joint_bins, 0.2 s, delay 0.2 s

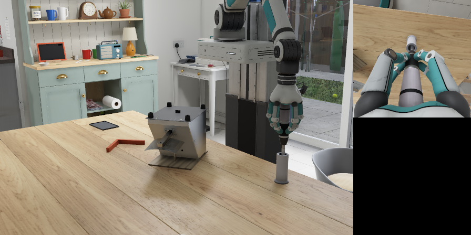R joints -66 55 82 0 43 25, 308 566 190, 0 -1 -100, 74 67 0, 25, tips 0 -21 146, 19 -6 147, 12 16 146, -12 16 147, -20 -7 147. Torso joints 835. Base. Camera 1339 1481 571, -54 -81 -24, -83 56 -2

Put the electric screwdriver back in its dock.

128 133 126 128 125 128 16 128 128 128 128 128 128 128 128 128 128 128 128 128 128 128 128 128 128 128
